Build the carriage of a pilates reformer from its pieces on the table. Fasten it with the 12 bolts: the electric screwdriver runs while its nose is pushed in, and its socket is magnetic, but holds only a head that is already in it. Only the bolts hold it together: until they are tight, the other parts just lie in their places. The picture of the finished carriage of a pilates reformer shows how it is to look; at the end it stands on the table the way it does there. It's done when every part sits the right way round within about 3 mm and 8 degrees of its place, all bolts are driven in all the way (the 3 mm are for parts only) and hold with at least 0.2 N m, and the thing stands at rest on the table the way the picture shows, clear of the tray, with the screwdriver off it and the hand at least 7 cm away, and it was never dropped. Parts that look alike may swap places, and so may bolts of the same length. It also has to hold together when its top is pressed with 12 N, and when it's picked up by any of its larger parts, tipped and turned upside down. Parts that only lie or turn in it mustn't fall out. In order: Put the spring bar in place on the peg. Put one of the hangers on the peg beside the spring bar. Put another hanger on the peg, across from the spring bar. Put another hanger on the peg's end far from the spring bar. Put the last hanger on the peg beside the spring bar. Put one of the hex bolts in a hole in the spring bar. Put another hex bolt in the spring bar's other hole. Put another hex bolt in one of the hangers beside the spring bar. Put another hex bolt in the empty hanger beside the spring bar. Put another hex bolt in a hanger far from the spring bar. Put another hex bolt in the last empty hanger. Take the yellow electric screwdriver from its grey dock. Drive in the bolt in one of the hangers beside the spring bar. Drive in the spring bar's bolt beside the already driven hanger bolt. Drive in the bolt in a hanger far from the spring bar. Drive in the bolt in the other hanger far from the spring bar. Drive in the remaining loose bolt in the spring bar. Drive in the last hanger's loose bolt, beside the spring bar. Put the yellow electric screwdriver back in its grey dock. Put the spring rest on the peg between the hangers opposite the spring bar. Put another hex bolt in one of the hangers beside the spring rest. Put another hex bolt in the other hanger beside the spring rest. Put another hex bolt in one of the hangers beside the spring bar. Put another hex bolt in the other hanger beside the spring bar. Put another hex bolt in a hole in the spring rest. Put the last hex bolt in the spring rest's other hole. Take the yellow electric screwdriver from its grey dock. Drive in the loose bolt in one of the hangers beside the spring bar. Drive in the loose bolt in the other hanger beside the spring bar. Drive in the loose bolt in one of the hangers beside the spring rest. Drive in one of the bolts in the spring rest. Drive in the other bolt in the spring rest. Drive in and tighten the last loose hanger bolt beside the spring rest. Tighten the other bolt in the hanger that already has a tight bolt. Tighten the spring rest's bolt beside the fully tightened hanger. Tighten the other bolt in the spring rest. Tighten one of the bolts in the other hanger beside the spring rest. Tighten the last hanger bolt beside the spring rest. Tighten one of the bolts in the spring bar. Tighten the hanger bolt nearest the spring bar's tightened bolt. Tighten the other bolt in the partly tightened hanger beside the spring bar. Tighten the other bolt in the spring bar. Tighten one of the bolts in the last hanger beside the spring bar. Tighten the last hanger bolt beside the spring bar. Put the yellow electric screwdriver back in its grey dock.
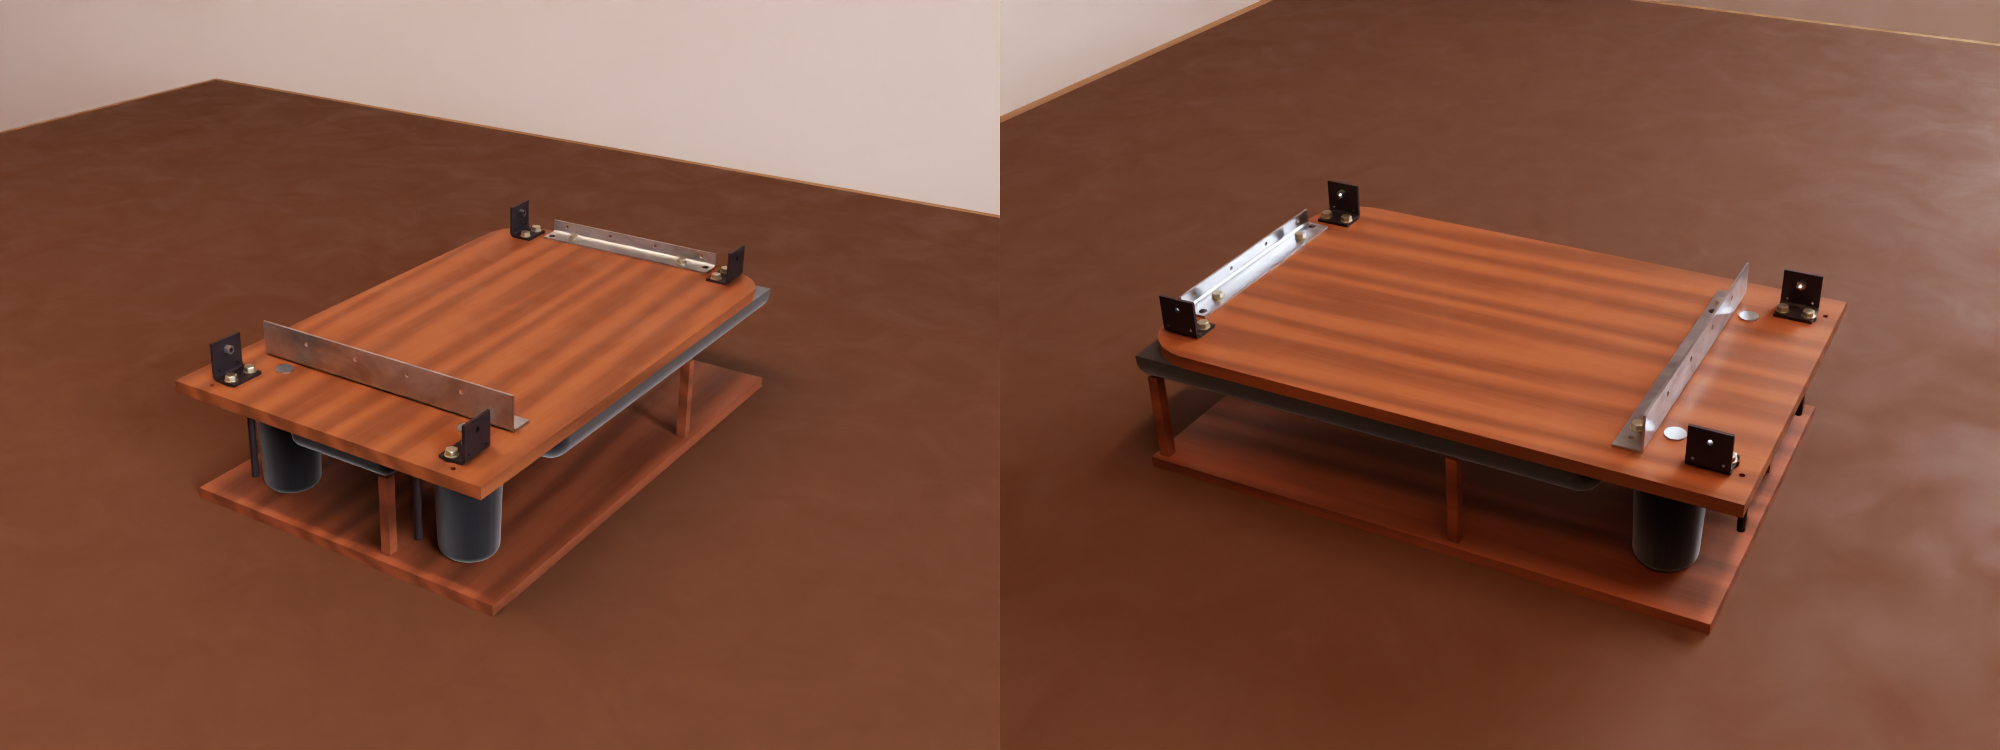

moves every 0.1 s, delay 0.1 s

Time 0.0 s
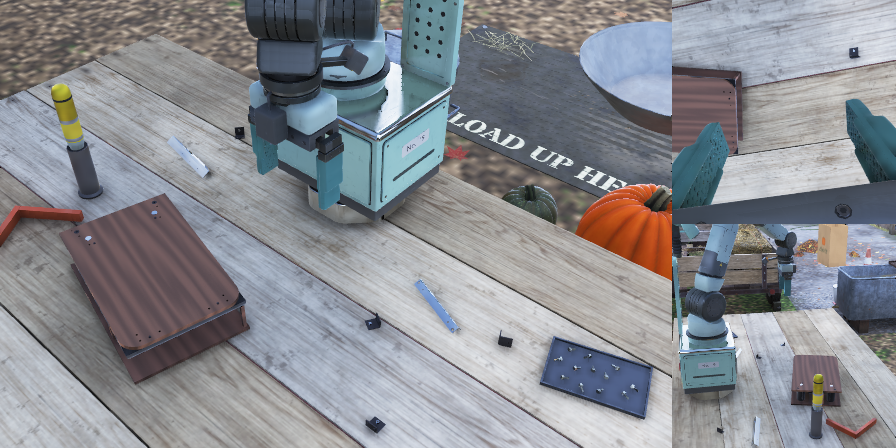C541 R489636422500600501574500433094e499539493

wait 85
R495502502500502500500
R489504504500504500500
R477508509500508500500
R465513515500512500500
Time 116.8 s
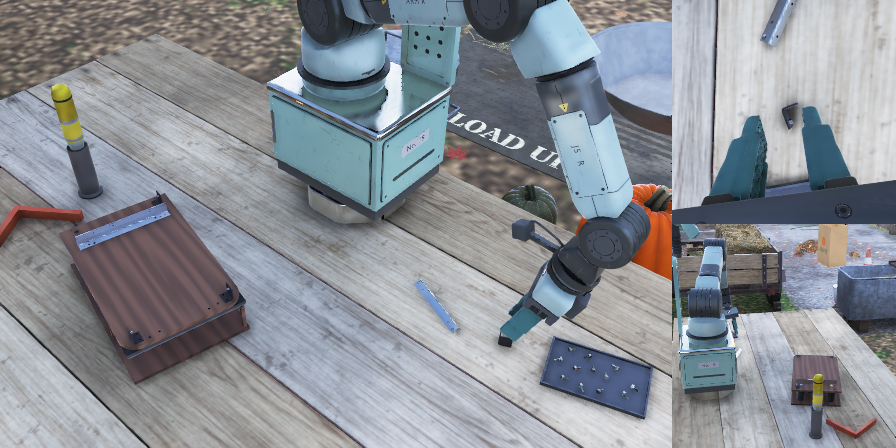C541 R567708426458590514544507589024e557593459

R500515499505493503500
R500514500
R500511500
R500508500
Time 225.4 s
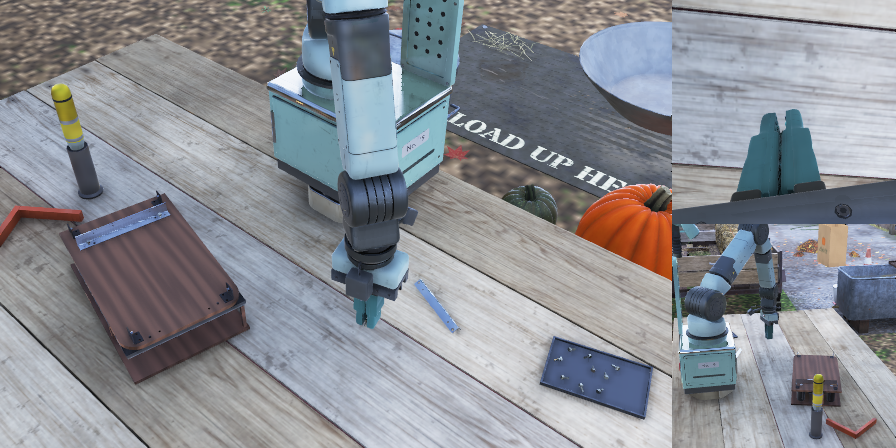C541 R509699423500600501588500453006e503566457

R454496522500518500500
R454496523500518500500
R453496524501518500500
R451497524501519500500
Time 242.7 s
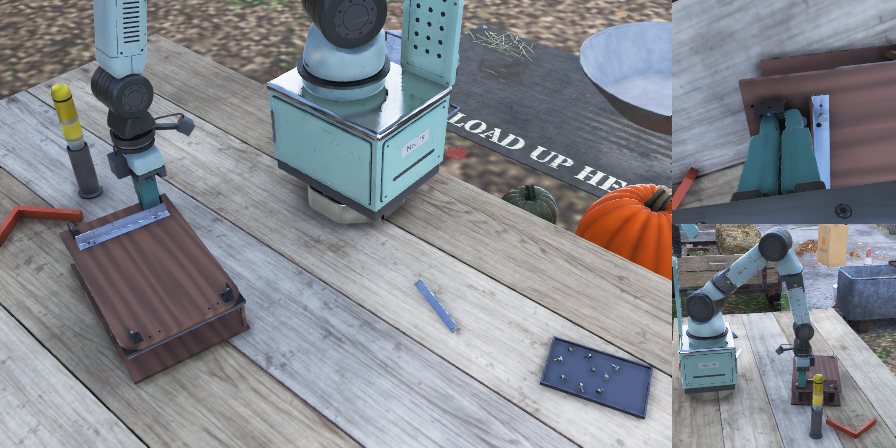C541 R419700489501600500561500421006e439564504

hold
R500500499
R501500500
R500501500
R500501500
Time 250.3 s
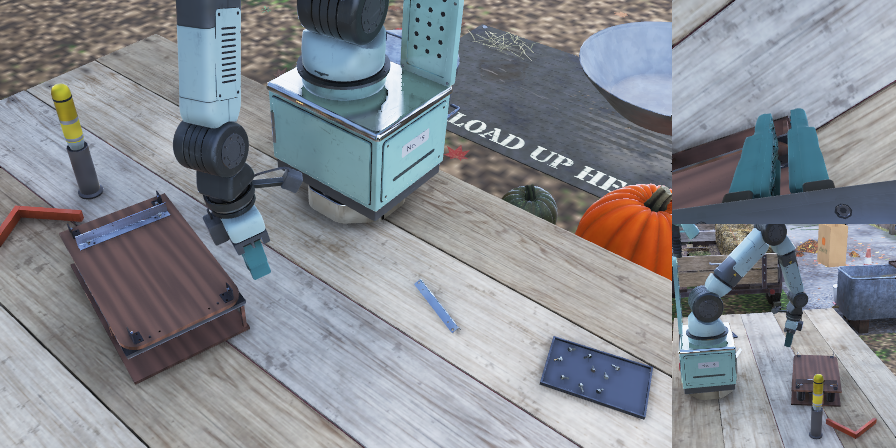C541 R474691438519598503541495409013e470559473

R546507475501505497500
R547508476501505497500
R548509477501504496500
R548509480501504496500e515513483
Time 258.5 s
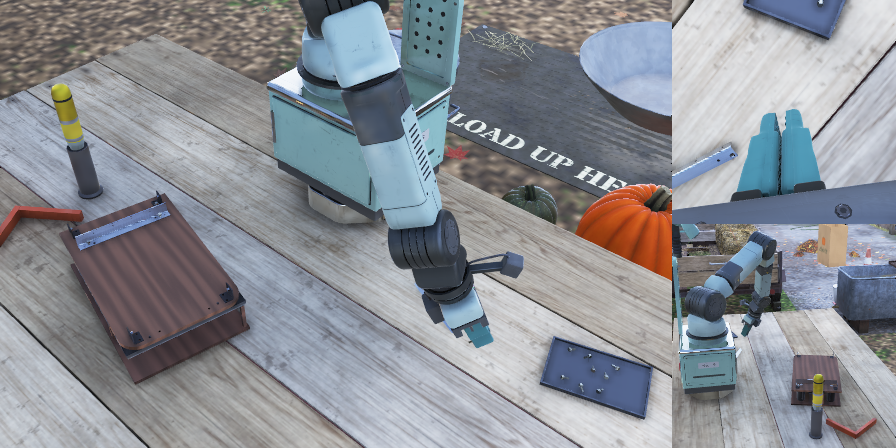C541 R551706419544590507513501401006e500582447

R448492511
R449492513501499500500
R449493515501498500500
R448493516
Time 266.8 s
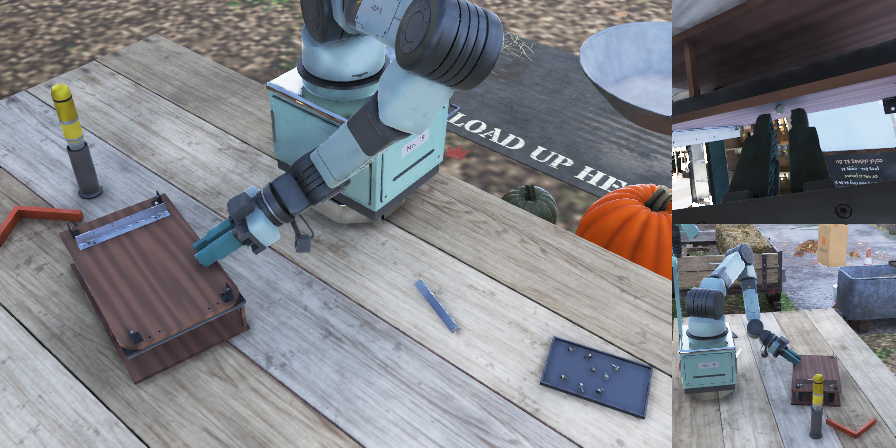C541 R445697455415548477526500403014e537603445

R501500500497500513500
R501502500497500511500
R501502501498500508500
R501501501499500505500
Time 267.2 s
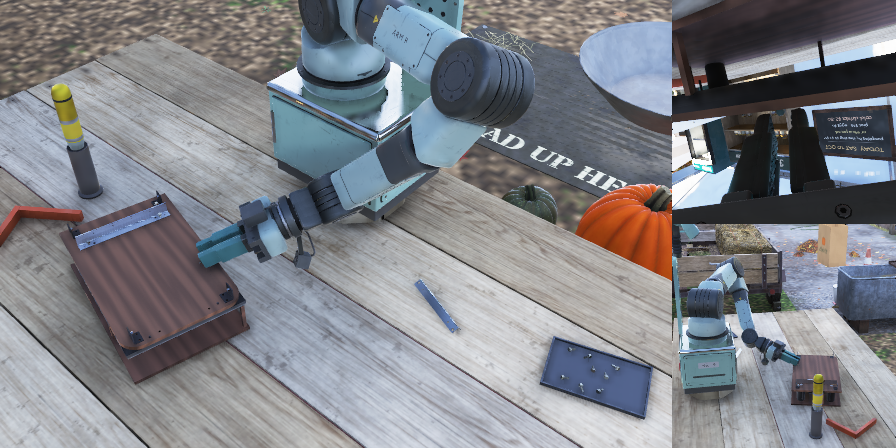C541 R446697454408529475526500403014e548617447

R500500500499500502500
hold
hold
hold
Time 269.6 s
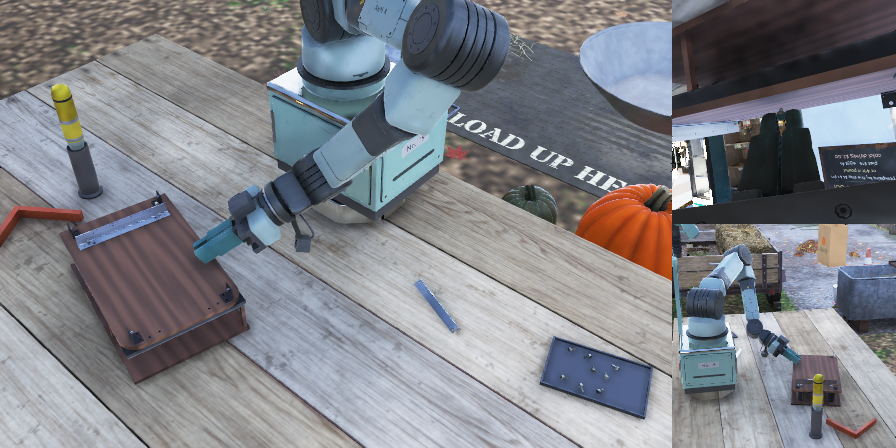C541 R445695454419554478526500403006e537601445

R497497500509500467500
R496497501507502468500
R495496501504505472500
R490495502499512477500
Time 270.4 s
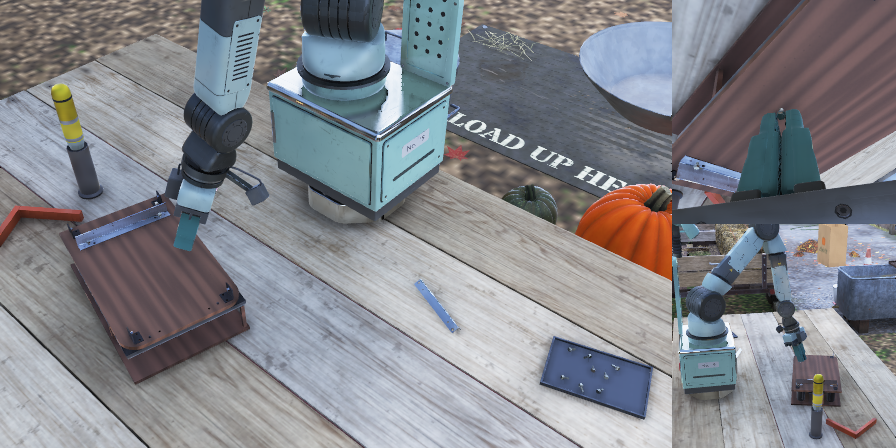C541 R438692457468594492493489401006e482559467

R479496509490534492500
R480496508491533493500
R480496508492533493500
R481497508493533493500
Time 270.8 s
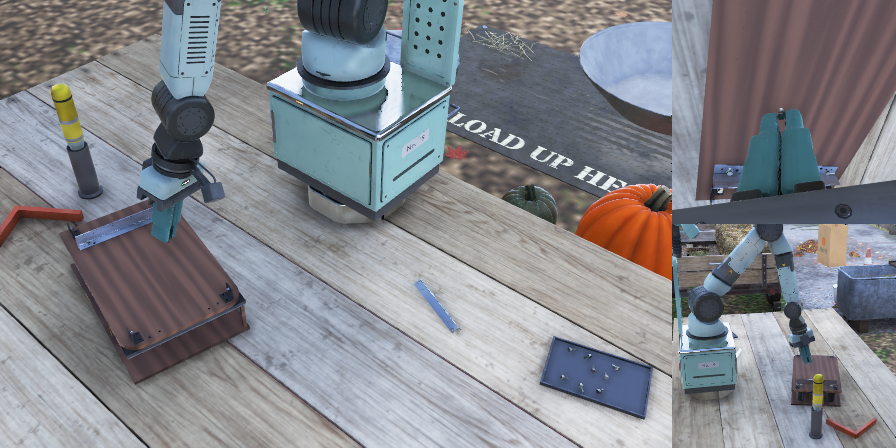C541 R430691460474596493447480418006e471557475

R480497509493534493500
R480497510494534493500
R479497510495534493500
R479498509495534493500
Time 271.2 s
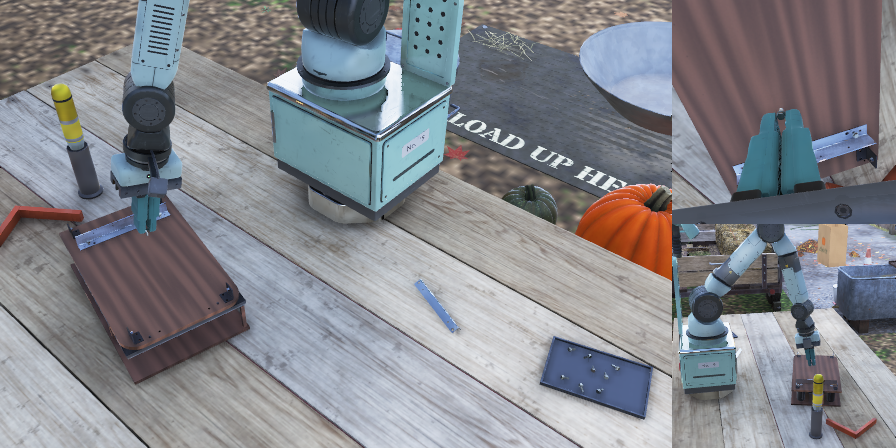C541 R422689464481598495413481454006e465557479

R479499509495534494500
R480500509496534495500
R480501509497534494500
R480501508498533494500
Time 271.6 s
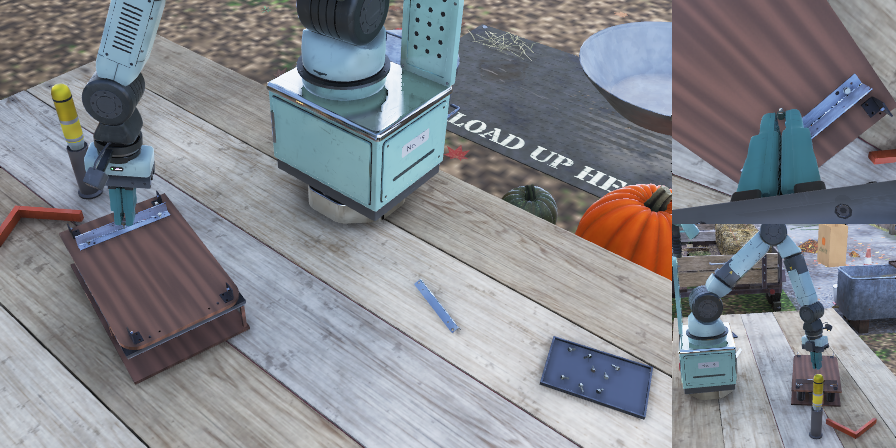C541 R414689468488599496401488502006e463560477

R480501509498534495500
R481502509499534495500
R480502510499534495500
R479503510500532495500
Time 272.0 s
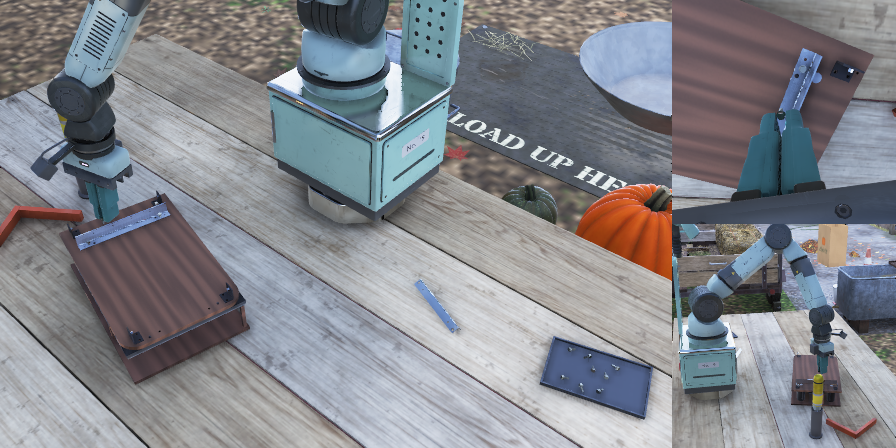C541 R406690472495600498413496549006e460566472

R478503509500530496500
R482504508500522497500
R486503506500514498500
R492502503500507499500
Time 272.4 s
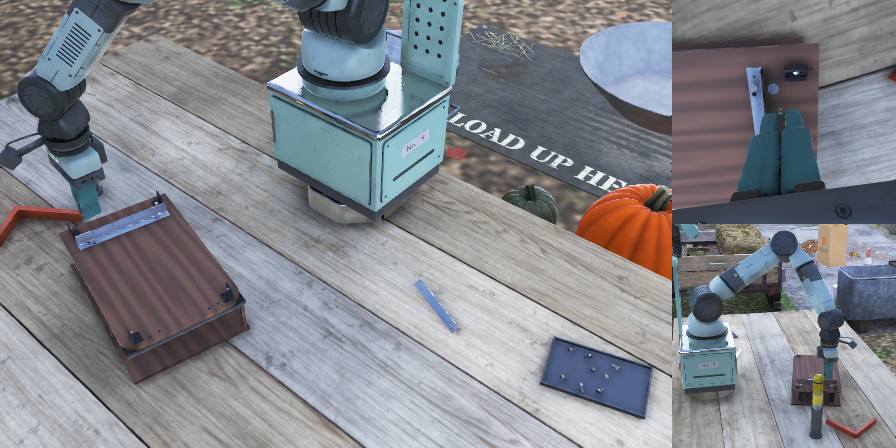C541 R398691475500600499437500577006e456574468

hold
hold
hold
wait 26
R499503500500499501500
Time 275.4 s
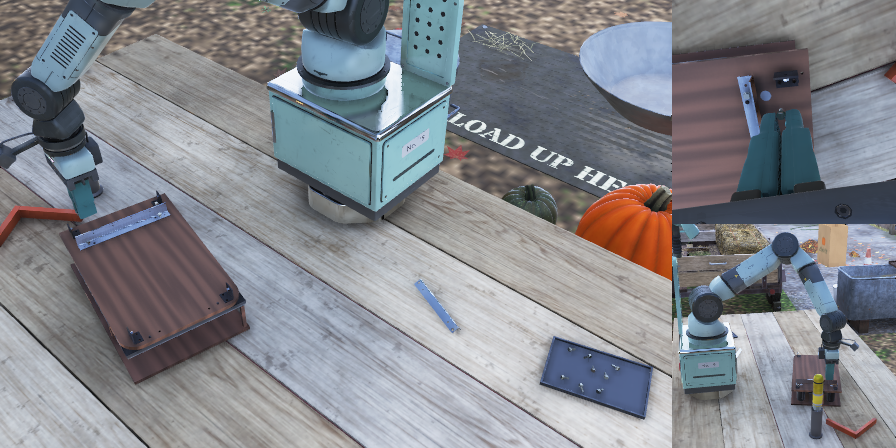C541 R396691475500600499439501580006e454575468

R498508499500498501500
R497513498499496502500
R495516496499495503500
R495514497499496502500
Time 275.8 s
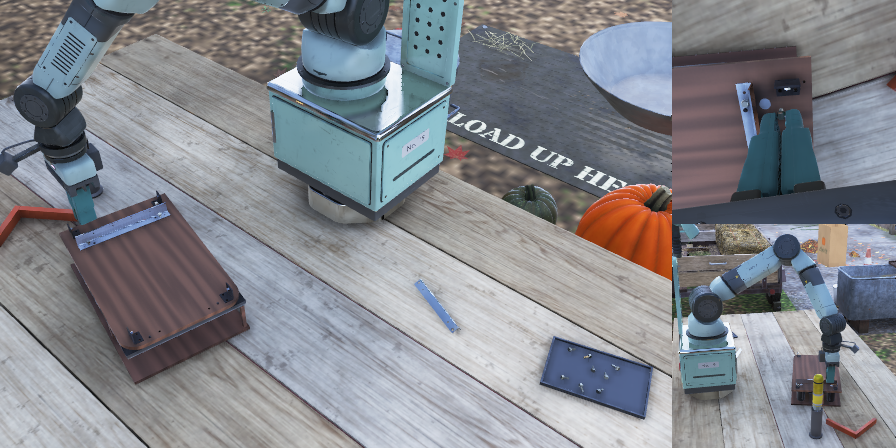C541 R395695475498600499436500577006e453577468

R496511497500498501500
R497506498500499501500
hold
R500501500
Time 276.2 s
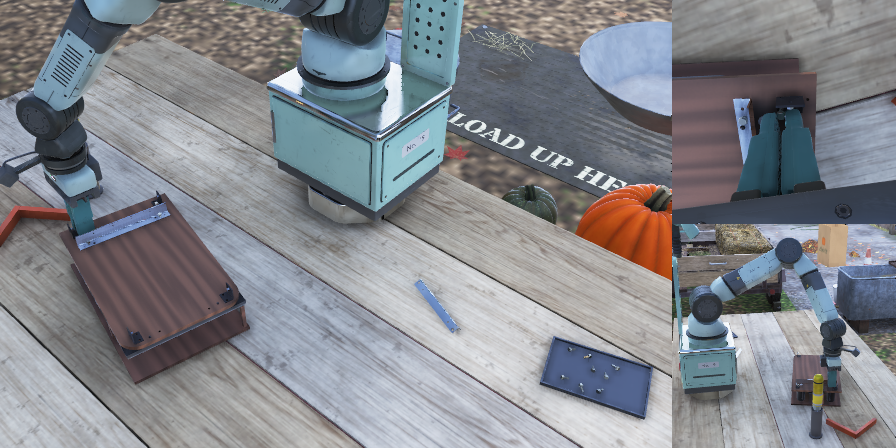C541 R394699474496600498434499575006e451580468

hold
R500501500
R500502500
hold
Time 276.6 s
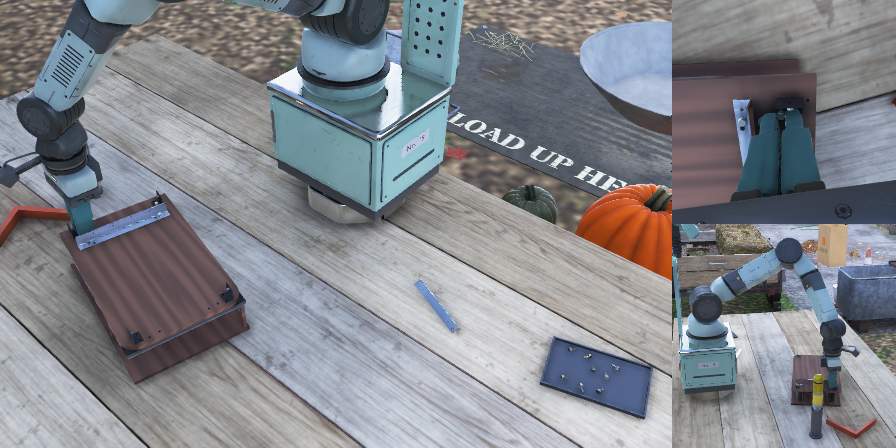C541 R394699474496600498434499575006e451580468

R500501500
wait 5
Re497497505
hold
hold
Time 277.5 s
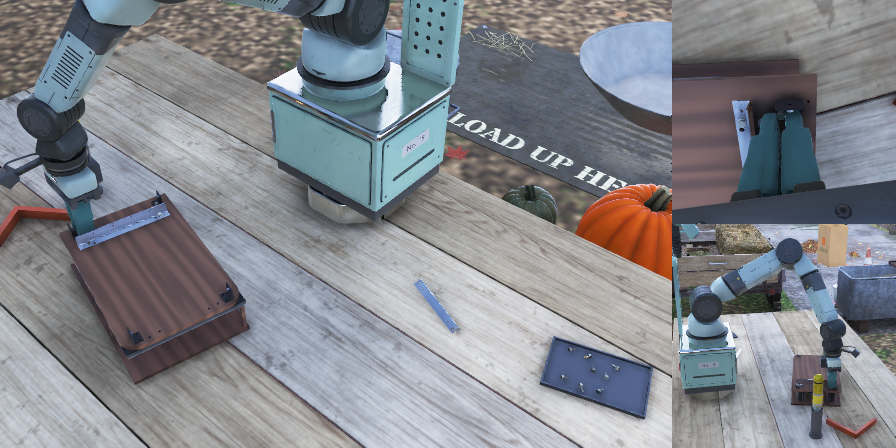C541 R394700474496600498434499575006e450580468

hold
R500501500
R500502500
R500502500
R500502500
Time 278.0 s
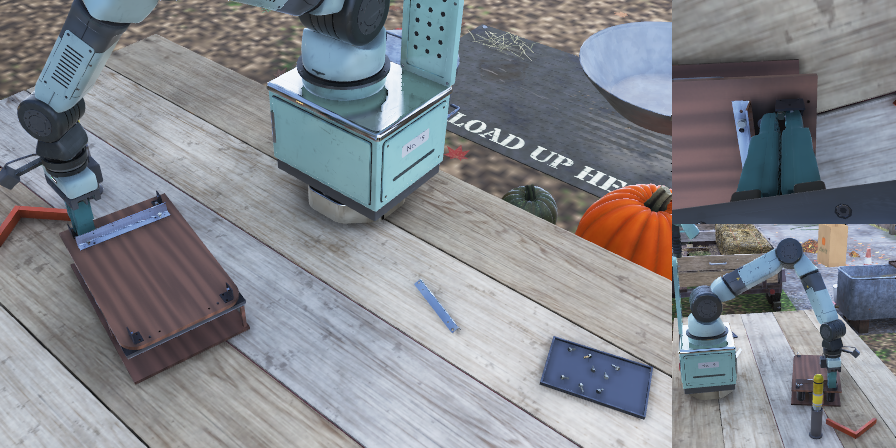C541 R394700474496600498434499575006e449580469

hold
hold
hold
hold
R500501500
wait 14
R500500500500500500515
R500500500500500500510
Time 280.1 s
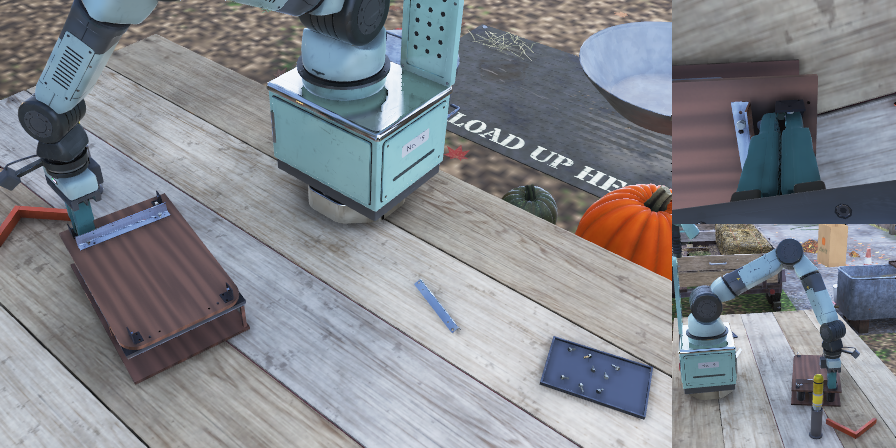C541 R394700474496600498434499575006e449580469

hold
hold
hold
R501498501
R502496502
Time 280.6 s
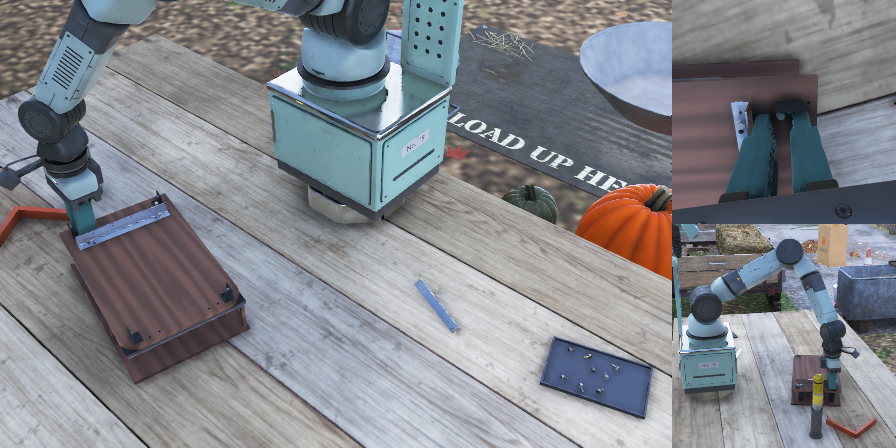C541 R394700474496600498434499575016e449580469

R503492504
R503489506
R504489506
R503492504
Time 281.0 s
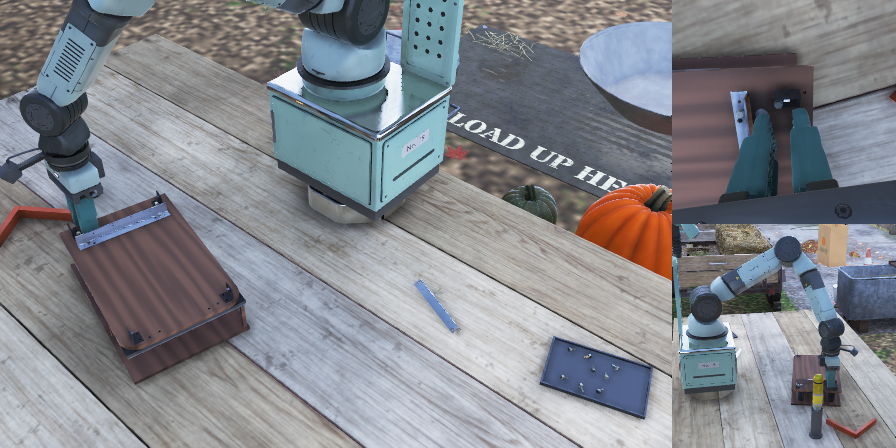C541 R395698475496600498434499575016e450577470

hold
hold
hold
hold
hold
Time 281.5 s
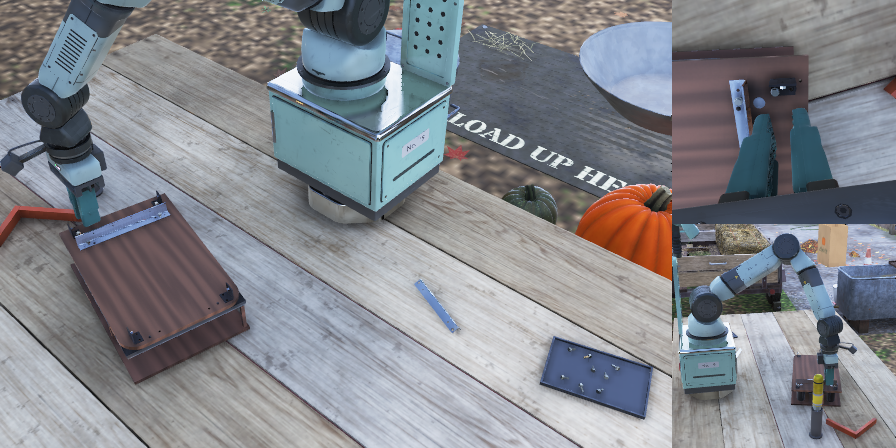C541 R396696476496600498434499575016e451575471

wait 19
R501498500
R501496500500499500500
R507494495500493499500
R515492486500484499500
R526492478500475498500
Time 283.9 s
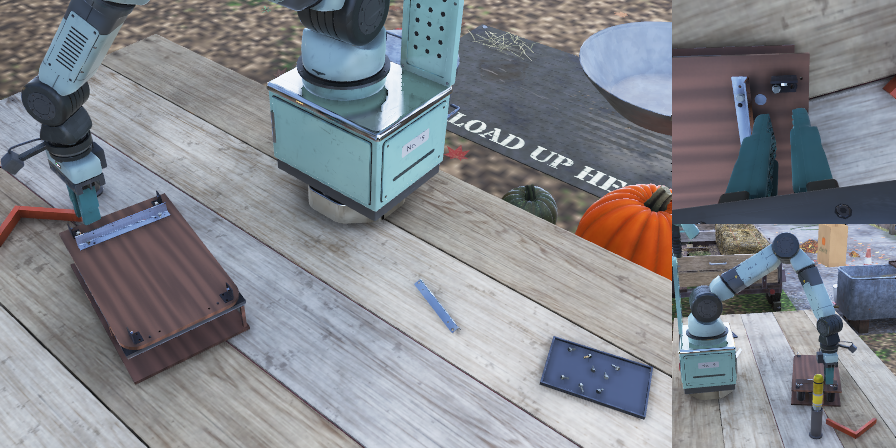C541 R397694476497600498431499573016e452574471

R536494473501467497500
R543496470500461497497
R547496470500458497507
R546497473499459497500
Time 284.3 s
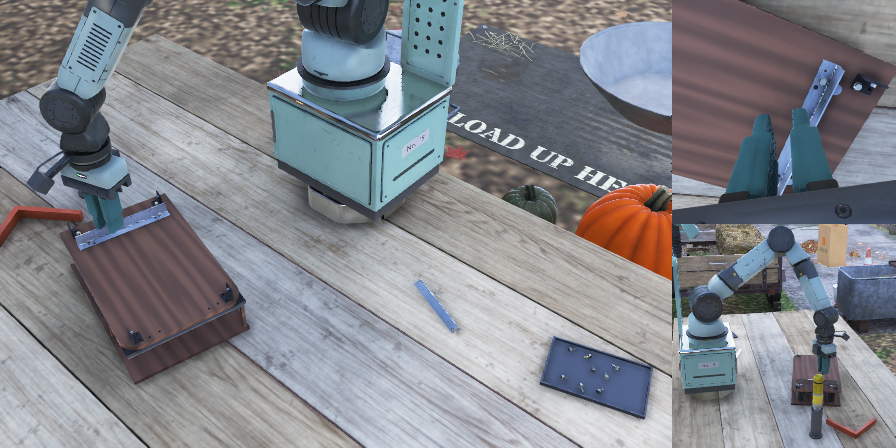C541 R410692466501600498407501536016e460568470

R547498475498459497500
R547498477498459497500
R549497478498459496500
R549497478497459496500
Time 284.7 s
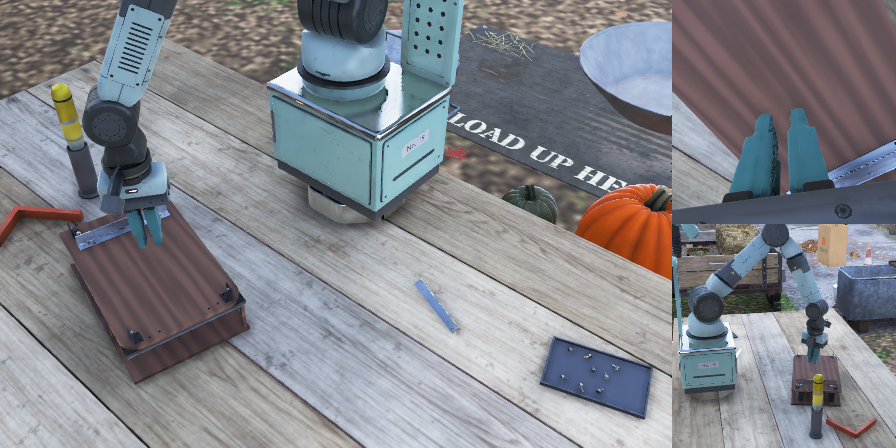C541 R429691455506600498403505478013e467562471

R550497479496459497500
R549499480496460497500
R549499480495459497500
R549500480495459497500
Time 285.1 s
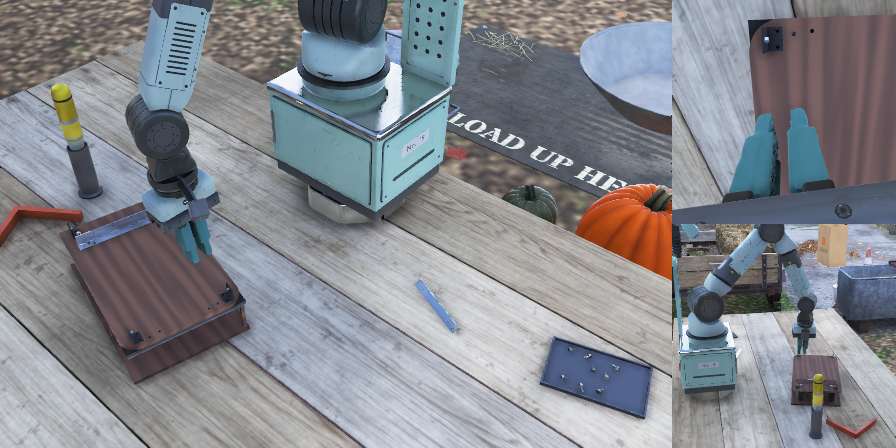C541 R450690447511599498431506428013e473559472

R551501481494459497500
R550503482494460496500
R549505481493459496500
R549507479492460497500
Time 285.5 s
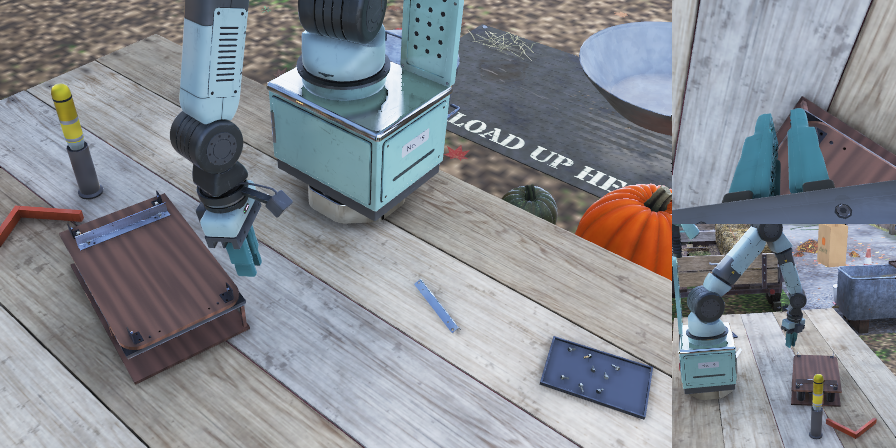C541 R470690439517599498483501401013e476558471

R549508478492460497500
R549508478491460497500
R548508479491460497500
R549508479490460497500
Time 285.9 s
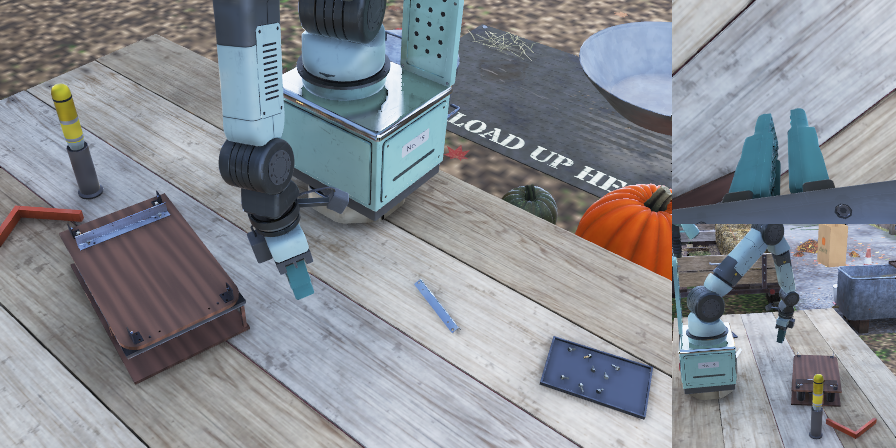C541 R490693430522598499539490408013e478562466

R549507480490461497500
R550507481489461497500
R551508481489460497500
R552509482488460497500
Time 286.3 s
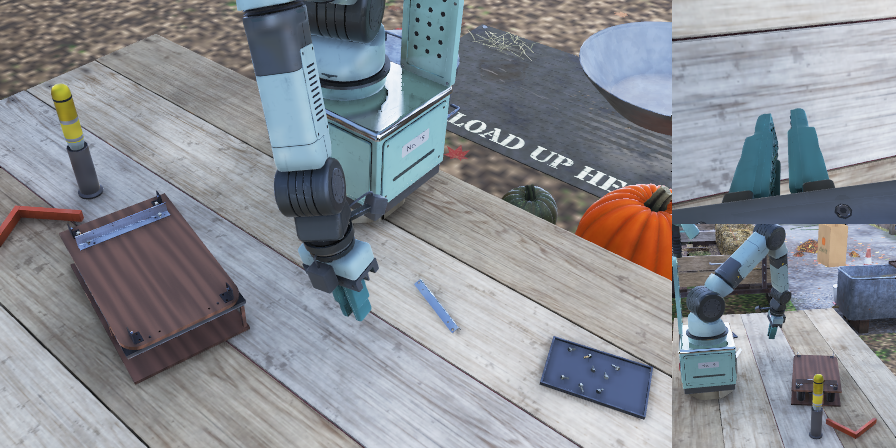C541 R510696422527596499581477446013e482567459

R551509483487461497500
R552510485487461497500
R552510485487461498500
R553510487486461498500
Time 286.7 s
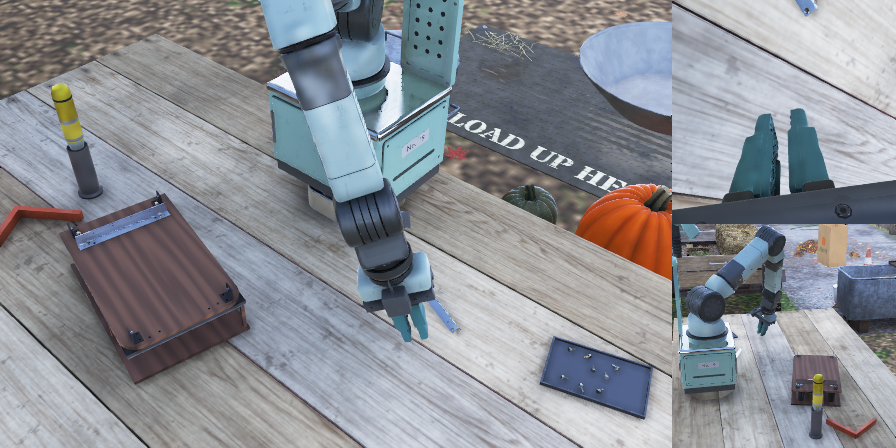C541 R532700415531595498595469503013e487575452

R553509489485462497500
R552508492485463497500e514524486
R552509494485463497500
R552510495484462497500
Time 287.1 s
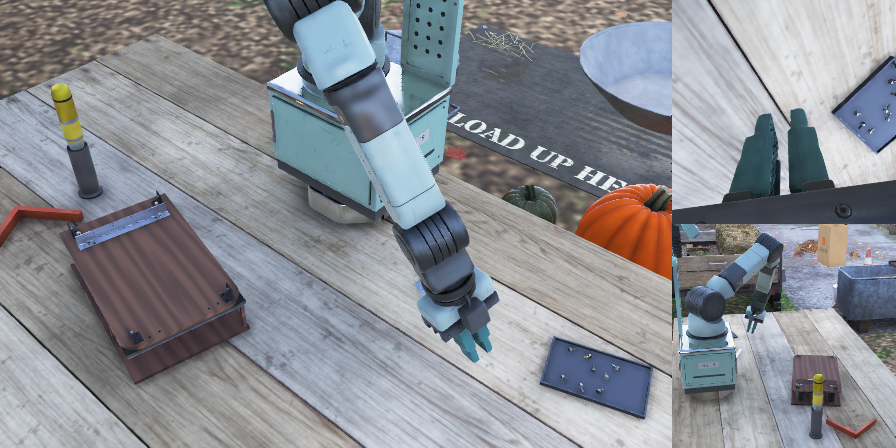C541 R554704411536593498577472558013e494585445

R553511497483462497500
R551511498484464498500
R547511501485467498500
R536511502487474498500
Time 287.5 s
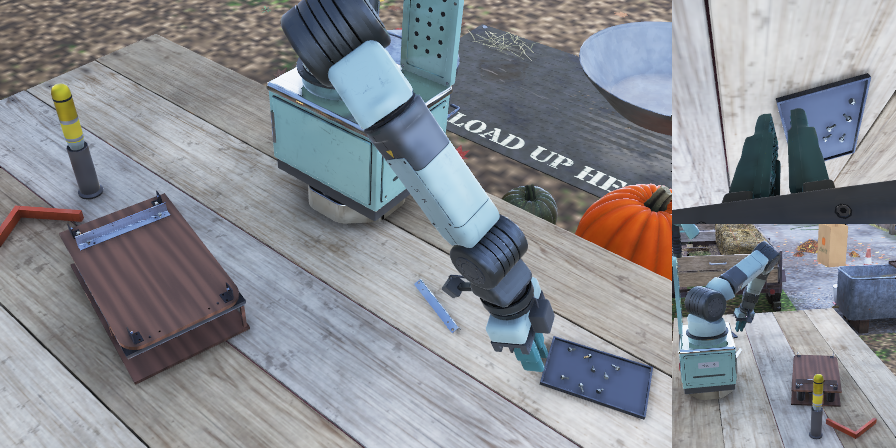C541 R575708409541591498534487593013e503596441

R522509502491484498500
R511505500496492499500
R504502500
hold
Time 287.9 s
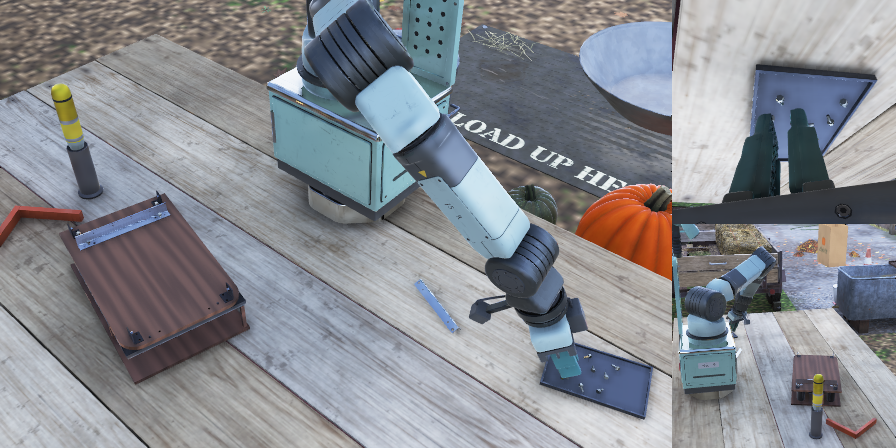C541 R586712410543590497508499600013e508602439

hold
hold
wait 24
R501502500499498500500
R502506500499496500500
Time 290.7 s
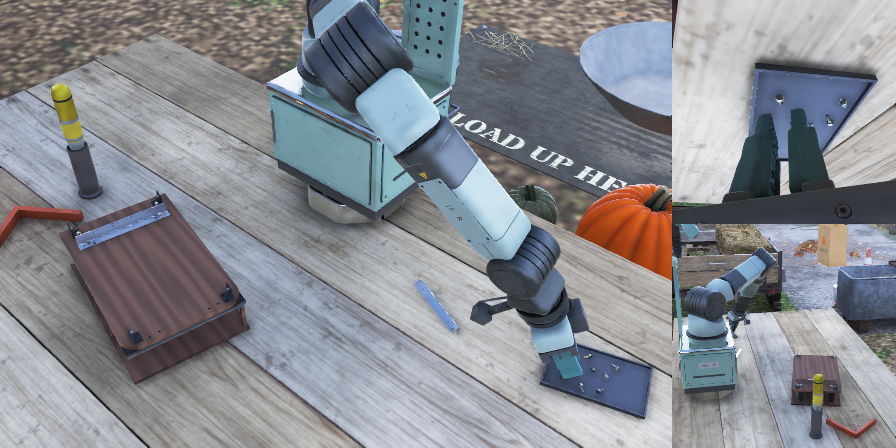C541 R586712410543590497507499600013e508602439

R503509500500495500500
R502511500500496500500
R501510500500497500500
R501507500500499500487
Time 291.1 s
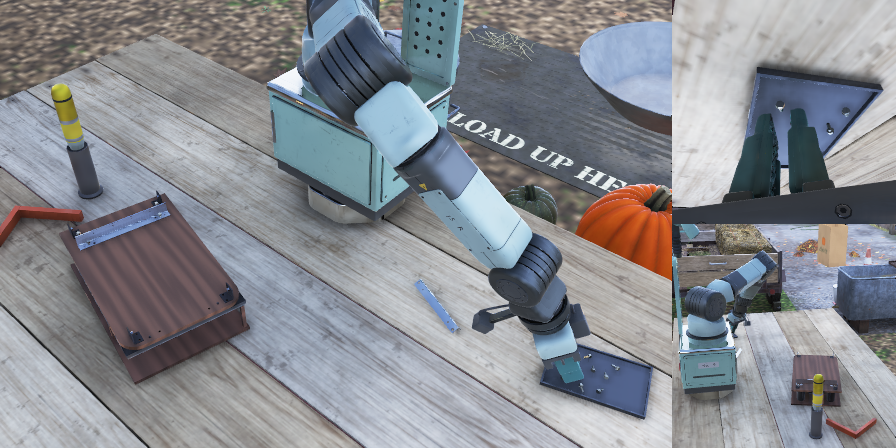C541 R587715410543590500501500600013e508607438

R500504500
hold
hold
hold
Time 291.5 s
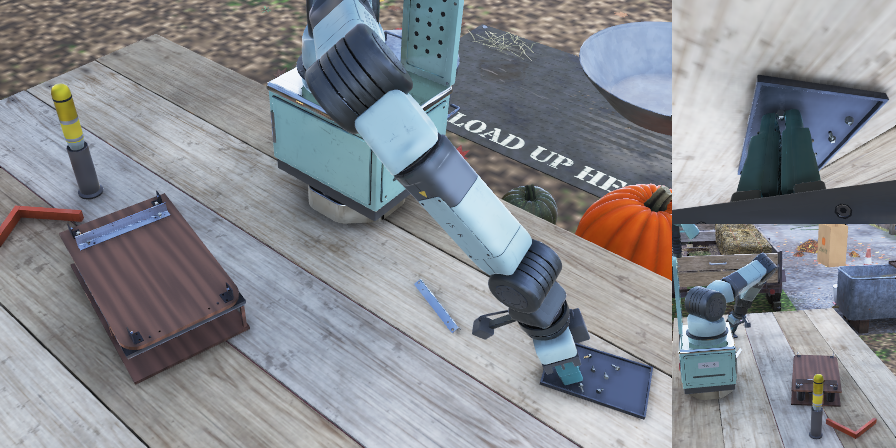C541 R587717410544590500501500600006e508608437

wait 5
Re504498501
hold
hold
R500500500
R499497500
